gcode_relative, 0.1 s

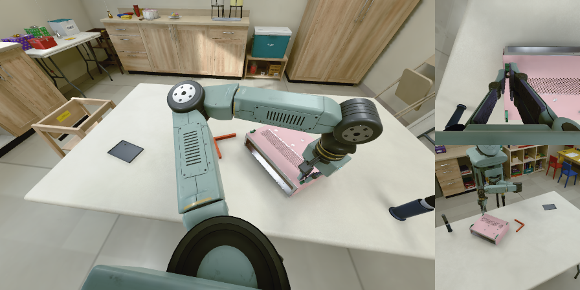R 509 -251 142, 7 -9 -99, 81 58 0, 6. Base. Camera 233 11 572, 65 9 -75, 13 -99 0

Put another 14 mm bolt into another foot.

G91 G1 X-0.1 Y0.2 Z-1.9 A0.0 B0.0 C0.0 S0.3
